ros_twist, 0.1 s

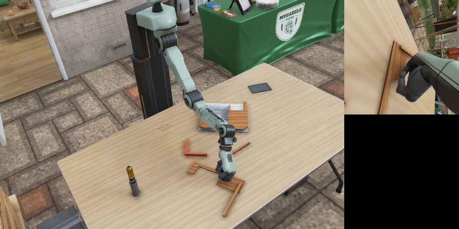R 752 -302 21, -31 -40 -86, 93 -31 -19, 0, tips 23 46 129, 25 65 131, 8 53 81, -13 50 72. Base. Camera 1429 -1123 1331, -61 49 -63, 69 72 -10

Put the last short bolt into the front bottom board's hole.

twist: {linear: {x: 0.000, y: -0.003, z: -0.013}, angular: {x: 0.00, y: 0.00, z: 0.00}}
gripper: {position: 0.000}
thumb: {thumb_x: 0.000, thumb_y: 0.000, thumb_z: 0.000}
index: {index_x: 0.000, index_y: 0.000, index_z: 0.000}
middle: {middle_x: 0.000, middle_y: 0.000, middle_z: 0.000}
ring: {ring_x: 0.000, ring_y: 0.000, ring_z: 0.000}
cmd_vel: {linear: {x: 0.000, y: 0.000}, angular: {z: 0.00}}
